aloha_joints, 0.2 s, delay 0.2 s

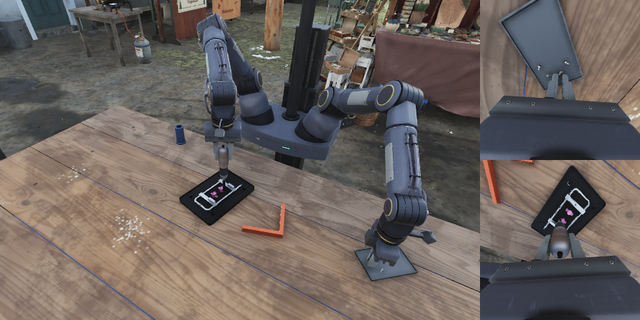R joints -14 44 15 76 -30 74 6, 525 -49 942, -1 -1 -100, 52 -86 0, 34. L joints 28 52 2 59 -22 62 -97, 558 472 787, 0 0 -100, 98 19 0, 7. Torso joints 454. Base. Camera 1104 316 1474, -69 -36 -63, -48 88 2
[0.482, 0.903, 0.030, 1.033, -0.384, 1.079, -1.687, 0.07, -0.250, 0.763, 0.257, 1.318, -0.516, 1.290, 0.113, 0.31, 0.454, 0.000, 0.000, 0.000]

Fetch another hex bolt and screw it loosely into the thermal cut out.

[0.495, 0.912, 0.053, 1.047, -0.409, 1.061, -1.797, 0.08, -0.264, 0.729, 0.266, 1.278, -0.498, 1.356, 0.098, 0.00, 0.454, 0.000, 0.000, 0.000]
